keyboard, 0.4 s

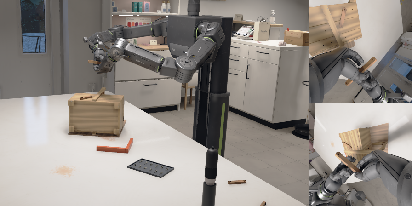R -236 324 1909, 50 0 -87, -20 97 -12, 8, tips 13 28 105, 20 49 105, 6 49 106, -8 36 47, -18 35 43. L -257 318 1880, -48 1 88, 22 -97 13, 30, tips 13 -18 105, 20 -60 105, 6 -60 105, -9 -34 55, -18 -33 50. Base. Camera 622, 1 26 97, 100 -4 0

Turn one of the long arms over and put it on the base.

R> a6 w11 x8 L> d6 s11 x1
